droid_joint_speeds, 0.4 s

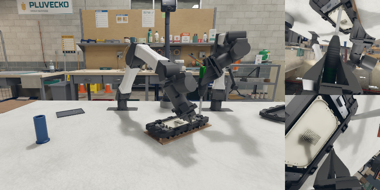R joints 34 37 77 45 66 37, 399 42 55, 5 52 -85, -5 86 52, 2. L joints 14 -4 100 71 32 -81, 312 113 207, -9 -85 -52, 98 -16 10, 35. Camera 1019 -143 312, -97 -3 -22, -3 100 0

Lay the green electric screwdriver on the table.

[0.00, 0.00, 0.00, 0.00, 0.00, 0.00, 0.97, 0.00, 0.00, 0.00, 0.00, 0.00, 0.00, 0.67]
